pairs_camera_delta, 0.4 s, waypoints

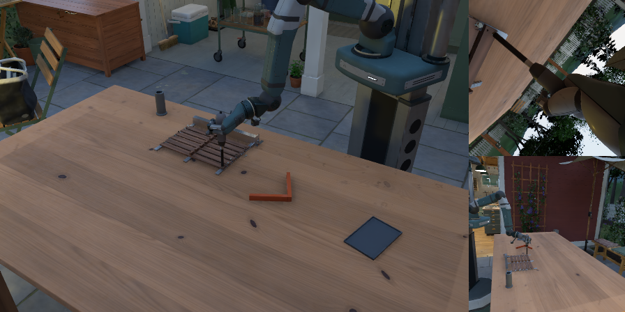R -100 -100 1437, -96 1 27, -20 63 -75, 0, tips 35 62 103, 20 36 70, 5 35 70. Base. Camera 880, -1 -83 -55

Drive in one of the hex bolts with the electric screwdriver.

position x=-5 y=+2 z=-3 rotation rx=+0.1 ry=-0.1 rz=+0.1 thumb thumb_x=-1 thumb_y=+3 thumb_z=-1 index index_x=+1 index_y=+10 index_z=-12 middle middle_x=+0 middle_y=+9 middle_z=-14 | base forward=+0 left=+0 turn_left=+0.0
